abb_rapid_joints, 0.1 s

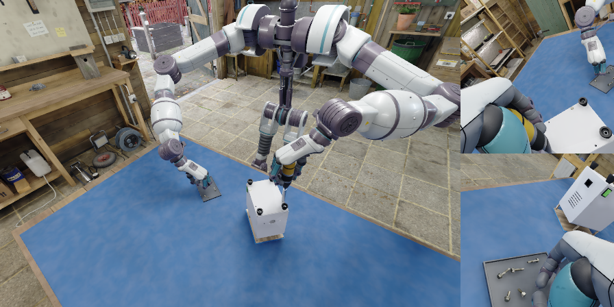R joints 80 37 -108 80 -60 46 99, 616 -115 29, 1 -4 -100, -25 97 -4, 0, tips 24 45 133, 27 73 135, 9 55 93. L joints 45 68 -38 117 76 -61 -2, 585 308 312, 1 0 -100, -76 65 -1, 27, tips 22 -32 153, 33 -78 154, 9 -81 154. Torso joints 565. Base. Camera 1087 481 843, -60 -49 -64, -60 80 -5
T_ROB_R: MoveAbsJ [80.0,37.1,-108.1,80.5,-59.9,46.1,98.6], vmax, fine, tool0;
T_ROB_R: g_MoveTo 0.0;
T_ROB_R: Set_thumb [24.3,44.5,133.3];
T_ROB_R: Set_index [26.9,72.5,135.5];
T_ROB_R: Set_middle [9.0,54.6,92.7];
T_ROB_L: MoveAbsJ [44.6,68.5,-37.9,117.1,75.8,-61.2,-1.8], vmax, fine, tool0;
T_ROB_L: g_MoveTo 26.8;
T_ROB_L: Set_thumb [22.0,-32.5,153.2];
T_ROB_L: Set_index [33.5,-78.2,154.4];
T_ROB_L: Set_middle [9.3,-81.2,154.4];
Set_torso [564.8];
Set_base [0.0,0.0,0.0];

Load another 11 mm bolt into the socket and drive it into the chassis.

T_ROB_R: MoveAbsJ [80.0,37.1,-108.1,80.5,-60.0,46.1,98.6], vmax, fine, tool0;
T_ROB_R: g_MoveTo 0.6;
T_ROB_R: Set_thumb [24.4,44.8,132.6];
T_ROB_R: Set_index [26.9,72.5,135.4];
T_ROB_R: Set_middle [8.9,55.4,92.5];
T_ROB_L: g_MoveTo 11.4;
T_ROB_L: Set_thumb [25.0,-63.0,143.2];
T_ROB_L: Set_index [30.6,-64.2,150.3];
T_ROB_L: Set_middle [8.2,-64.8,147.5];
Set_base [0.0,-0.1,0.0];
